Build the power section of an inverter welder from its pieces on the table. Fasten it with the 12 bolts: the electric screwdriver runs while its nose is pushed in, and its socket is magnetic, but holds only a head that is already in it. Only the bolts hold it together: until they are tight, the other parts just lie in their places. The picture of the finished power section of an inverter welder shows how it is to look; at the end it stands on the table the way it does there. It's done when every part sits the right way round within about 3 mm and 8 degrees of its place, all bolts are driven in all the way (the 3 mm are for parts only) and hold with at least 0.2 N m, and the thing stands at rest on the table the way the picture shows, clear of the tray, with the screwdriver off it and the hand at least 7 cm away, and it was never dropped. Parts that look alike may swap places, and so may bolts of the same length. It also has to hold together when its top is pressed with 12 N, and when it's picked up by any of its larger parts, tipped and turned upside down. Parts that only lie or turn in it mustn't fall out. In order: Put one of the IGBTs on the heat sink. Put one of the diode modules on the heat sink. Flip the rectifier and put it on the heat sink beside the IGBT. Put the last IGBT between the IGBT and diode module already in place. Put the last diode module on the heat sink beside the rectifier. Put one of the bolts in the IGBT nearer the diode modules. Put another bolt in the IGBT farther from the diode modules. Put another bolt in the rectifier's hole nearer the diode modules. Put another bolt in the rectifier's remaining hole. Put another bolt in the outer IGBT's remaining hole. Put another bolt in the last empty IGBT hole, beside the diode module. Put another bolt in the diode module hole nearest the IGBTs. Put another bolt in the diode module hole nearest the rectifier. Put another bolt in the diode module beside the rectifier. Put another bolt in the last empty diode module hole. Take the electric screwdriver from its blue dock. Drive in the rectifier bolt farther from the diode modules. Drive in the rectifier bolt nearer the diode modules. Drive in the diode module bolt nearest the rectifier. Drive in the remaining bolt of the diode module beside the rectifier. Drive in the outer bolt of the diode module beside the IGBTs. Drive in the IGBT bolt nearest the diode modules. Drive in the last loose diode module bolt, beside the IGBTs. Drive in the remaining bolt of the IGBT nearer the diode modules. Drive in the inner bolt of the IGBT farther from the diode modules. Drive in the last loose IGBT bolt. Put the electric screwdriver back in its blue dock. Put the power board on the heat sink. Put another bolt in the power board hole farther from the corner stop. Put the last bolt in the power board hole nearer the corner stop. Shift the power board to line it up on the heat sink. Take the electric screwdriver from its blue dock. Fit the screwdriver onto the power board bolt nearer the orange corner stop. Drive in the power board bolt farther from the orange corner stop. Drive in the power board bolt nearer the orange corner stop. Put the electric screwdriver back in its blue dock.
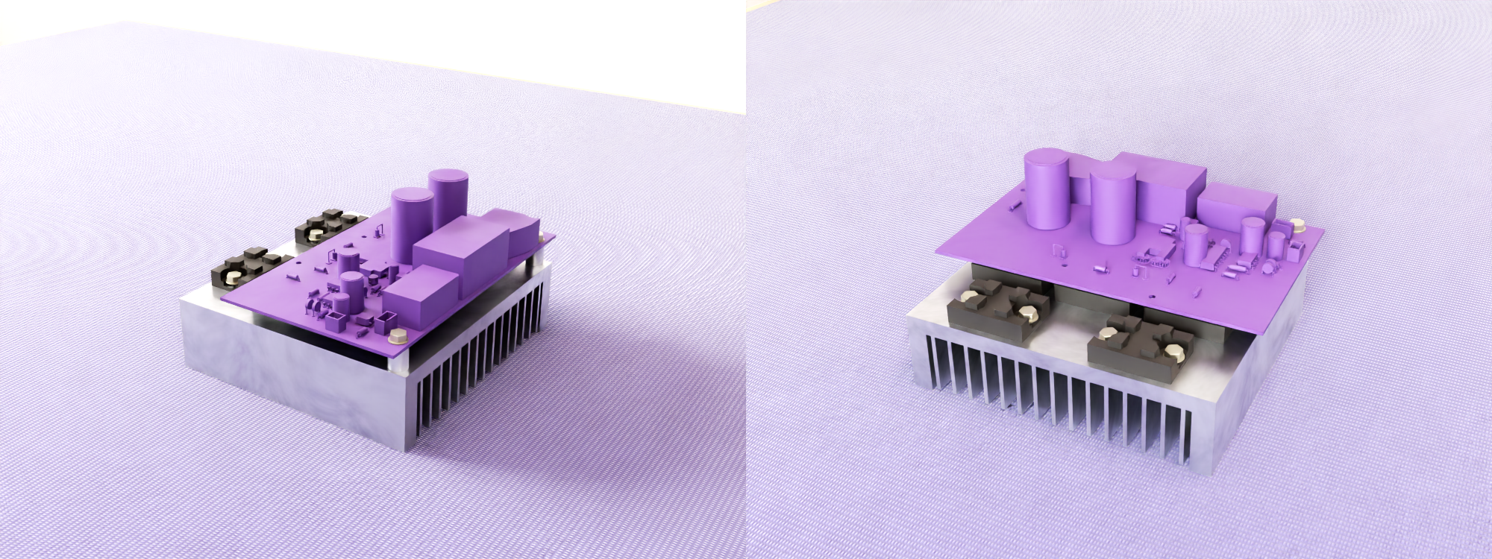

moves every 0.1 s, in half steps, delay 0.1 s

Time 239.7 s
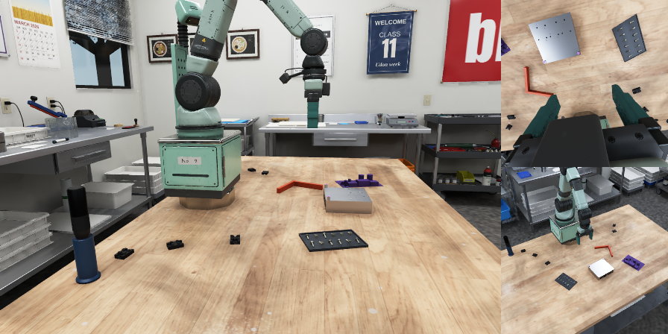C512 R545523498500600500479500402094e487409516

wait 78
R498500499500500500462
R493504492
R486508480
R473514463500502500500
R463520448
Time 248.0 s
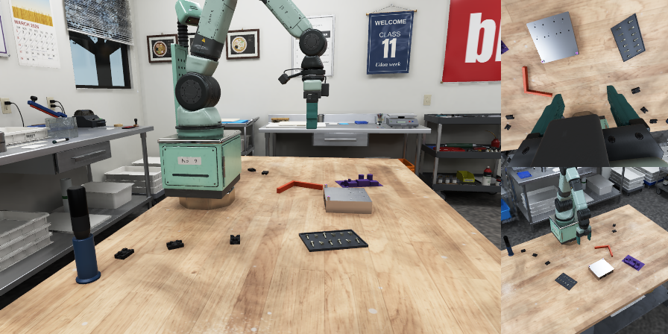C512 R543524496500600500479500402070e487409515

R449526432500502500500
R443530423500502500500
R439532418
R441532418500502500500
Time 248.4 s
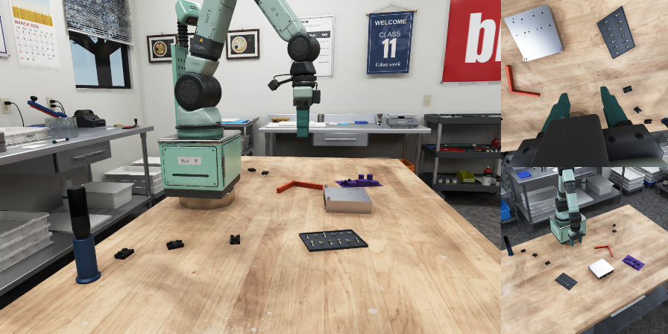C512 R534529483500600500478500402056e486409510

R437532417
R437530422500502500500
R430530425
R429528431497502501500
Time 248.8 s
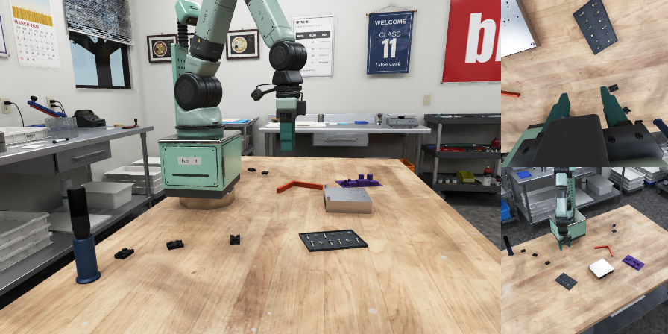C512 R521535466500600501477501403056e486412501

R422528434497504501500
R419530440
R414530445500502500500
R409530450
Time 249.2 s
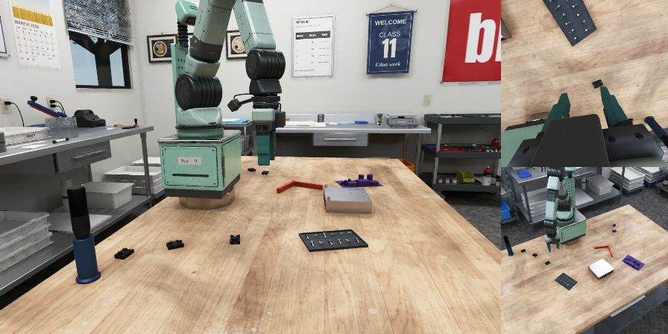C512 R506541453500600500475500403056e483414491

R409530454500502500500
R407530460
R405532468499502502500
R402534473499502502500
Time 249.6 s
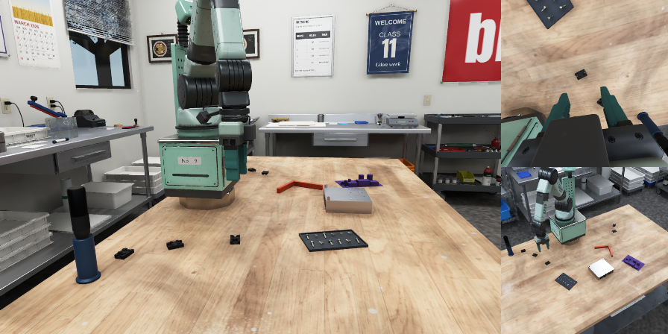C512 R487547443500600500474500403056e476417480

R399534479
R402534482500502500500
R401536487
R402538494500502500500
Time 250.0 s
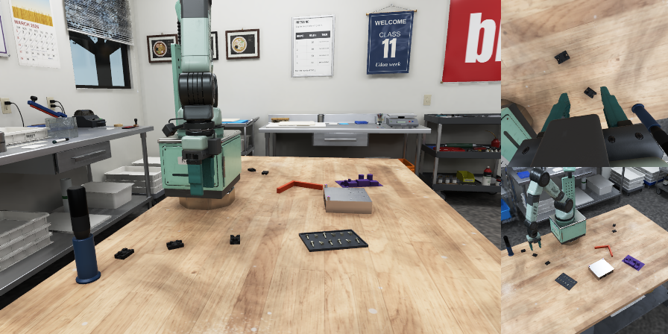C512 R467554438500600500473500404056e465421471

R403538497499504502500
R405540496
R404542486
R406544478500502500500
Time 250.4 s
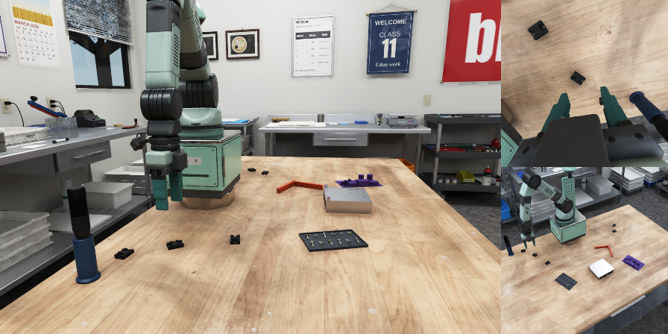C512 R447562437500600500471500404056e451427464

R416546470
R426548469500502500500
R443544474
R459538483499502502500
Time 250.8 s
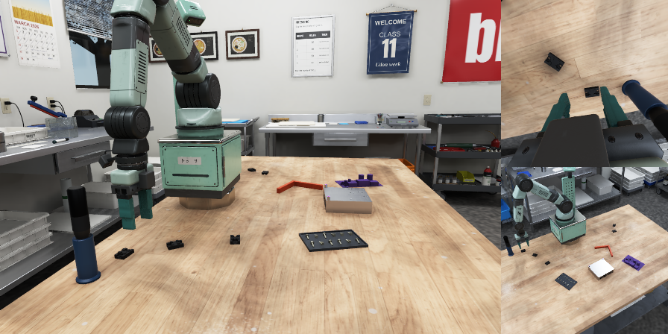C512 R431570432500600500470500404056e437436457

R478528490
R490520497
hold
R500502500
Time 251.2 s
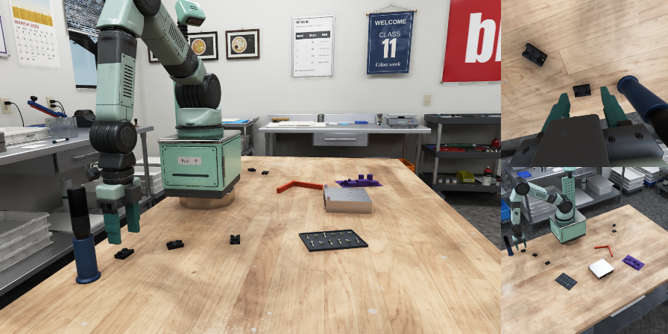C512 R424578429500600500469500405056e433442453

hold
hold
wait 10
R499504502
R497510505
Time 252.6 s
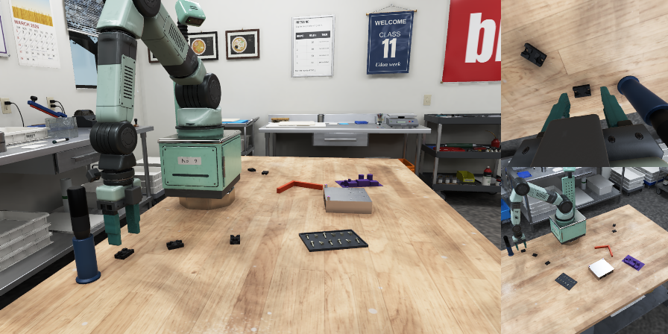C512 R424578429499600500469500405056e433442453

R494518510
R493528512500502500500
R491534511
R491534508498502499500
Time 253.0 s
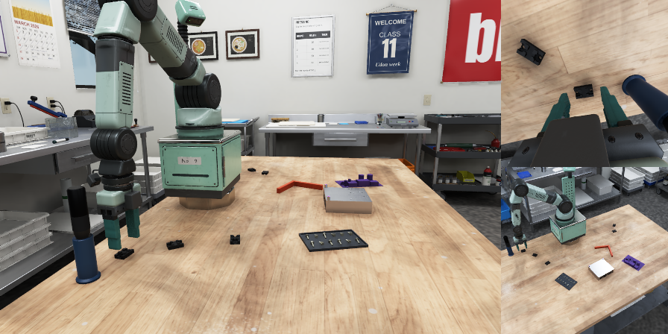C512 R423582431499600500469500405056e431445452

R493530505
R496524502
R499520502
R499512502
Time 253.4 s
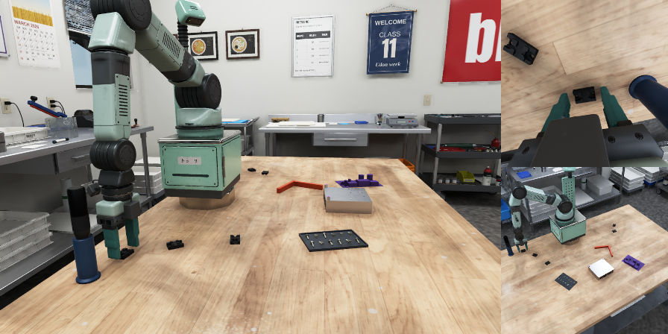C512 R421588432500600499468499405056e428450450

R500508500
hold
hold
R500498500500500500460
R500498500500500500460
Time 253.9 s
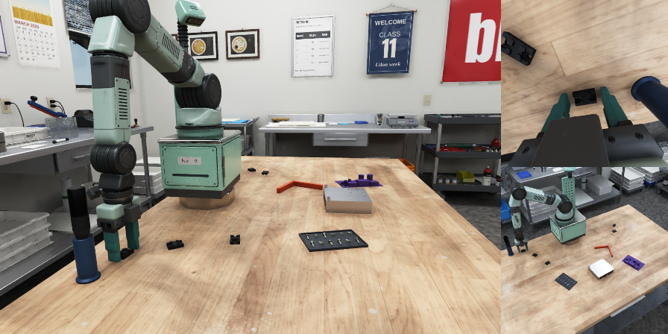C512 R421590432500600499468499405056e427451449

R500500500500500500460
R500500500500500500460
hold
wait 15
R500496500
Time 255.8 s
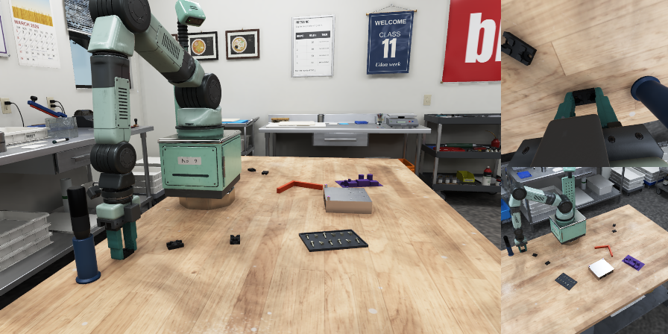C512 R421590432500600499468499405038e427451449

R500488500
R501480498
R511476502
R524472507
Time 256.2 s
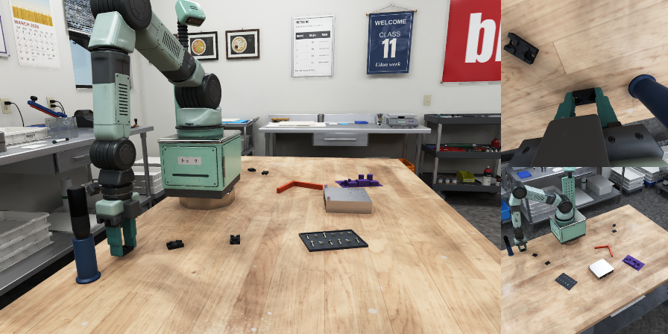C512 R422587432500600499468499405038e428449450

R544474512
R566476513502498501500
R589478514502496501500
R600480514500496500500
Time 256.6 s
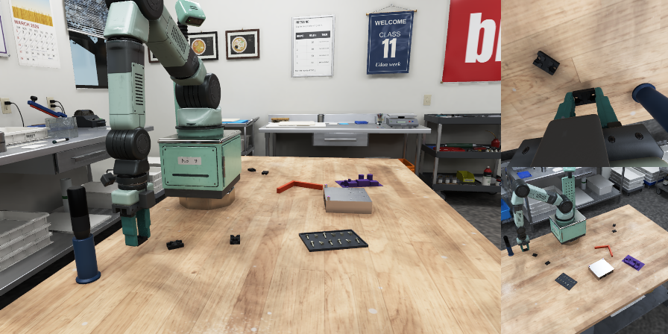C512 R430582434500600500469499405038e435444451

R602484515
R603486513501498498500
R604488512501496498500
R605488510
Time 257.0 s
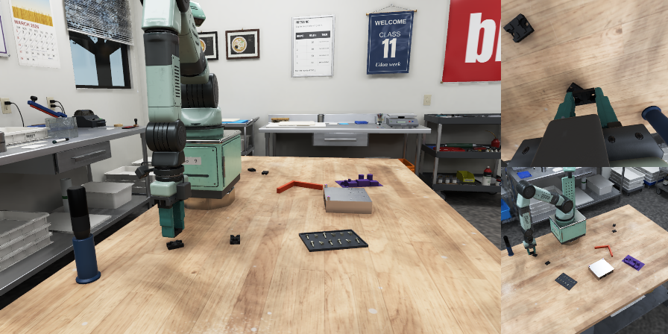C512 R451579437500600500471499404038e452440451

R607488511500496500500
R609488515
R607488523
R607486532501498498500
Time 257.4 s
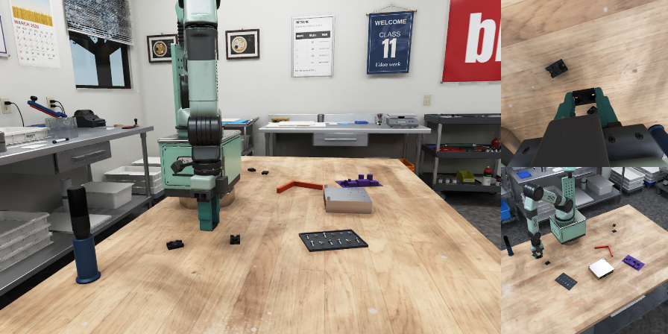C512 R475576440500600500473500404038e471437454

R603486538501496498500
R602488543500496500500
R600488546
R598490554500498500500
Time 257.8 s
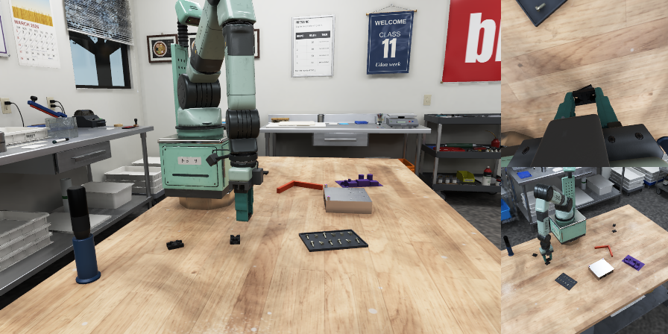C512 R496573448500600500475500403038e488435462

R590492559501496498500
R585492568
R582492573500498500500e566494573
R580492577500496500500
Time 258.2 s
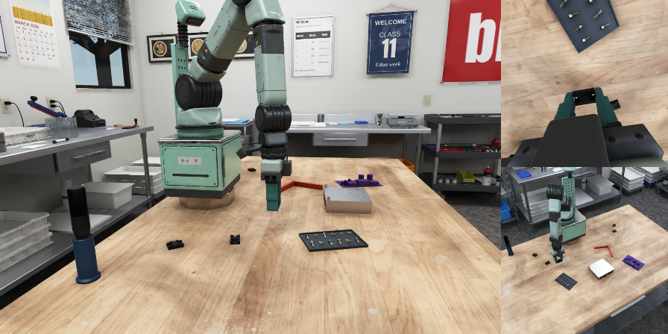C512 R515571461500600500477500403038e503433474

R581492572
R584492570500496500500
R587492564
R589492561501496498500
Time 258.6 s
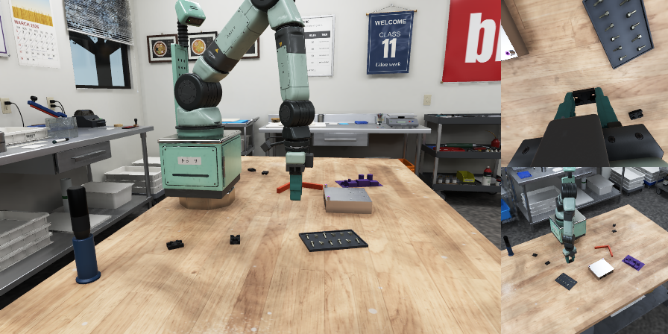C512 R531570476500600500479500402038e515433491

R593492556501496498500e542510584
R596492553
R600492551500496500500
R600492546
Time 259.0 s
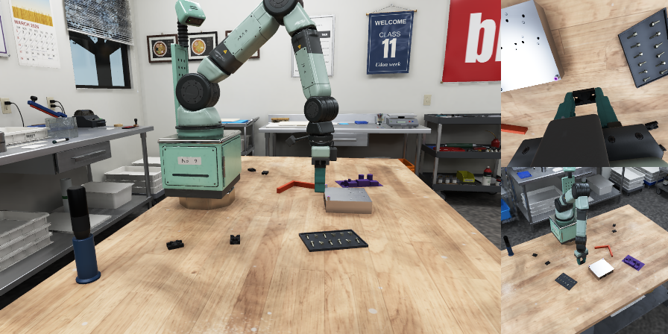C512 R551568488500600500481500402038e524435509

R598494543498496499500
R593498540
R579506534500498500500
R566510526501498498500
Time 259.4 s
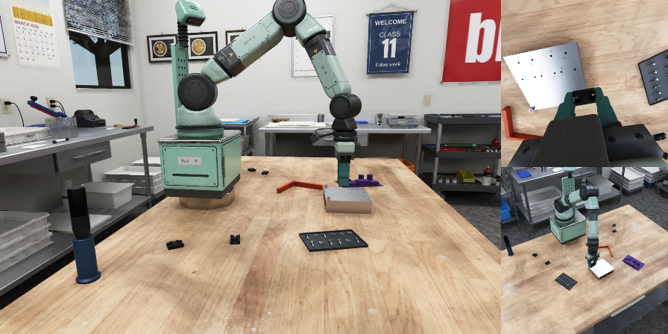C512 R570567496500600499483500401038e530441521

R544512516501498498500
R526512508
R510510503
hold
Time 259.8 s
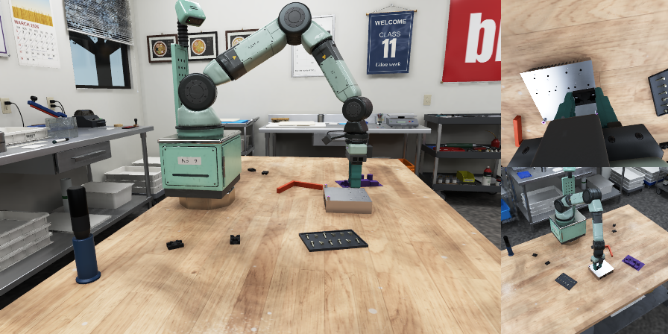C512 R578570499500600500484500401038e534446524

hold
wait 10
R500502500
R501508503
R500518504
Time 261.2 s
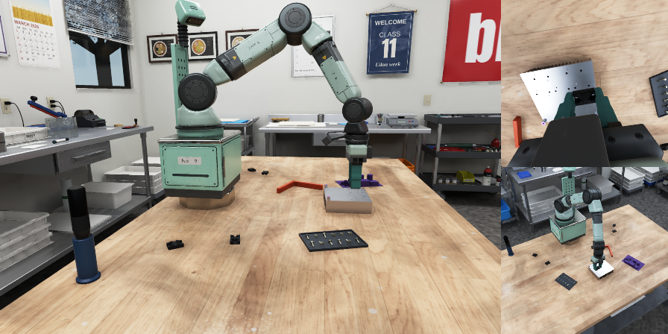C512 R578570500501600500484500401038e535447524

R500528507
R500534507
R501530505
R501520503
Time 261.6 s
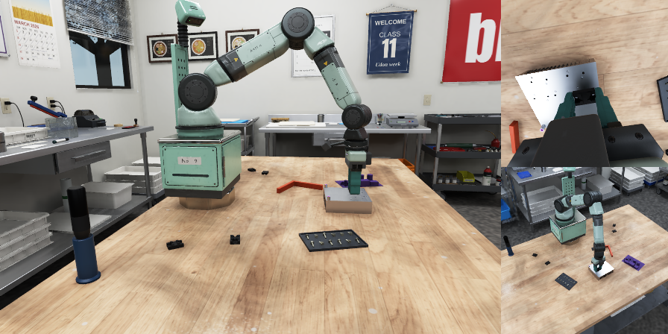C512 R578575501501600500485500401038e536450524

hold
hold
R500500500
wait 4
R500502500
R500506500
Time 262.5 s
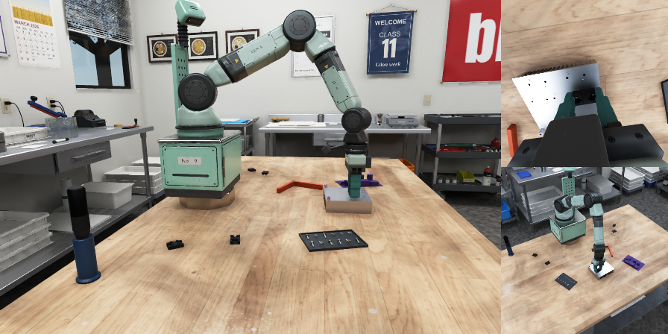C512 R578578501501600500484500401038e537452524

R499508502
R497508501
R498506499
R500506500
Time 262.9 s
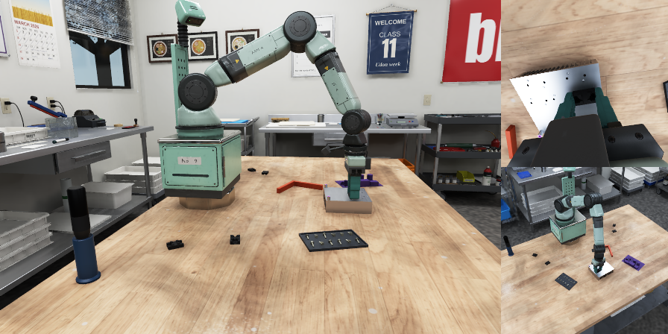C512 R578579501501600500484500401038e538453524

R500506500
R500508500
R500510500
R500500500
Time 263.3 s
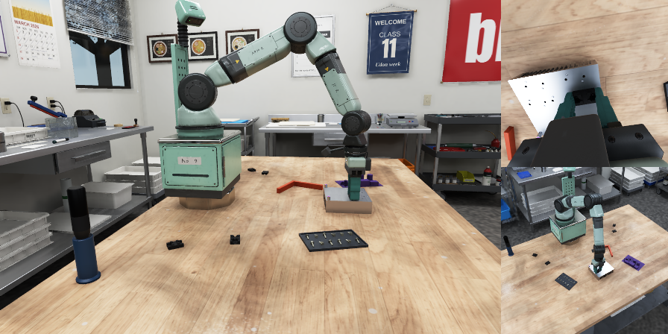C512 R578580501501600500484500401038e538453523

hold
hold
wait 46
R499500502500500500515
R499500502500500500505
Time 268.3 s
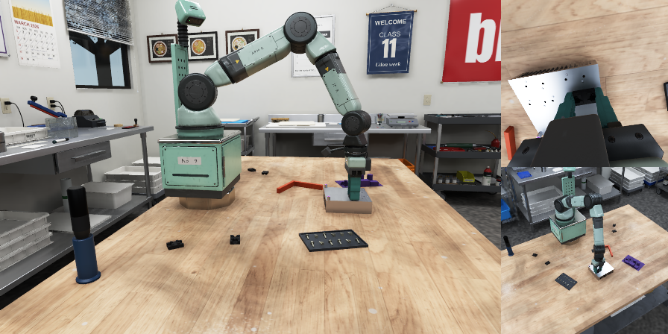C512 R578580501501600500484500401038e538453523

hold
hold
hold
hold
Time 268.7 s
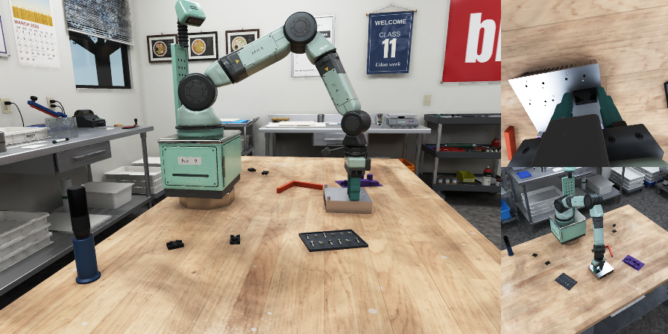C512 R578580501501600500484500401043e538453523

hold
R500496500
R500492500
R500486500
R498478499
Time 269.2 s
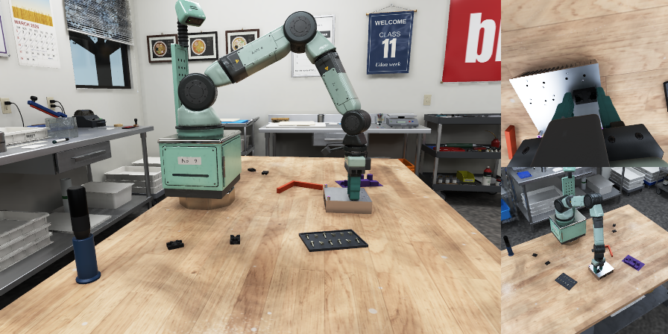C512 R578579501501600500484500401043e538452523

R490472494
R479470488500500500513
R458476476499498502500
R443480467499496502500
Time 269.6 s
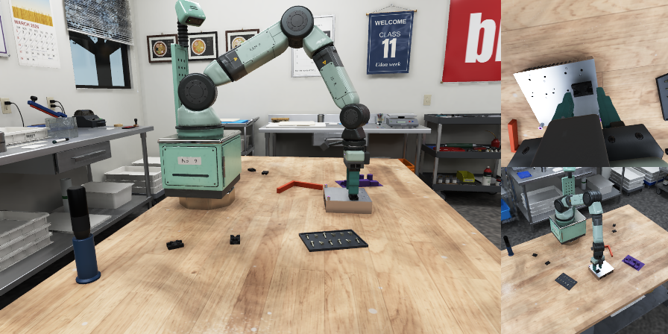C512 R576574500501600500484500401043e535448523

R425488459500496500500
R414492453500496500500
R405494445500494500500
R406496446500494500500
